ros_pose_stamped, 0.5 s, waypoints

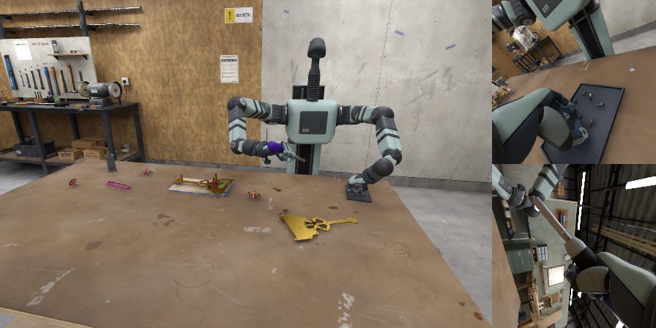R 637 -169 202, 78 46 -43, 0 68 74, 0, tips 29 54 86, 16 31 58, 4 30 58, -8 27 54. L 480 146 6, -22 13 -97, 67 74 -5, 6, tips 15 -26 91, 15 -53 92, 5 -36 62, -9 -34 55. Base. Camera 1568 -277 526, -94 -6 -34, -6 100 0
right_pose: {position: {x: 0.6371, y: -0.1692, z: 0.2025}, orientation: {x: 0.175, y: 0.827, z: 0.362, w: 0.393}}
right_gripper: {position: 0.0000}
right_thumb: {thumb_x: 0.0293, thumb_y: 0.0538, thumb_z: 0.0862}
right_index: {index_x: 0.0162, index_y: 0.0309, index_z: 0.0579}
right_middle: {middle_x: 0.0042, middle_y: 0.0301, middle_z: 0.0576}
right_ring: {ring_x: -0.0079, ring_y: 0.0269, ring_z: 0.0539}
left_pose: {position: {x: 0.4805, y: 0.1457, z: 0.0057}, orientation: {x: -0.358, y: -0.924, z: -0.022, w: 0.130}}
left_gripper: {position: 0.0056}
left_thumb: {thumb_x: 0.0150, thumb_y: -0.0263, thumb_z: 0.0906}
left_index: {index_x: 0.0150, index_y: -0.0526, index_z: 0.0920}
left_middle: {middle_x: 0.0052, middle_y: -0.0363, middle_z: 0.0623}
left_ring: {ring_x: -0.0087, ring_y: -0.0340, ring_z: 0.0550}
base: {forward: 0.0000, left: 0.0000, turn_left: 0.000}

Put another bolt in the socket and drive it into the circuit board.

right_pose: {position: {x: 0.6369, y: -0.1694, z: 0.2031}, orientation: {x: 0.175, y: 0.828, z: 0.361, w: 0.392}}
right_thumb: {thumb_x: 0.0287, thumb_y: 0.0552, thumb_z: 0.0850}
right_index: {index_x: 0.0176, index_y: 0.0384, index_z: 0.0472}
right_middle: {middle_x: 0.0041, middle_y: 0.0380, middle_z: 0.0496}
right_ring: {ring_x: -0.0090, ring_y: 0.0370, ring_z: 0.0440}
left_pose: {position: {x: 0.4807, y: 0.1457, z: 0.0011}, orientation: {x: -0.358, y: -0.924, z: -0.022, w: 0.130}}
left_gripper: {position: 0.0055}
left_thumb: {thumb_x: 0.0150, thumb_y: -0.0262, thumb_z: 0.0905}
left_index: {index_x: 0.0149, index_y: -0.0527, index_z: 0.0920}
left_middle: {middle_x: 0.0052, middle_y: -0.0364, middle_z: 0.0624}
left_ring: {ring_x: -0.0088, ring_y: -0.0340, ring_z: 0.0549}
base: {forward: 0.0001, left: 0.0000, turn_left: 0.000}
